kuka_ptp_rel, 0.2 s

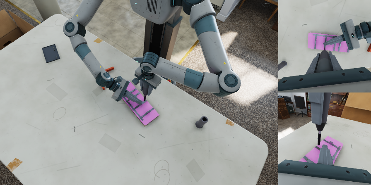R joints 60 9 -95 79 -62 31 -68, 495 247 51, -23 84 -49, 97 26 0, 0. L joints 64 54 -70 129 -103 98 -108, 462 261 165, 0 0 -100, 0 -100 0, 37. Torso joints 741. Base. Camera 890 502 1056, -39 -26 -88, -60 80 3

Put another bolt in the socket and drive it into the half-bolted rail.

R: PTP_REL {A1 2.47, A2 2.15, A3 -2.10, A4 3.37, A5 0.06, A6 -1.64, A7 6.97}
L: PTP_REL {A1 0.71, A2 0.04, A3 0.47, A4 0.32, A5 1.01, A6 0.61, A7 0.33}
L: GRIP(0.4)
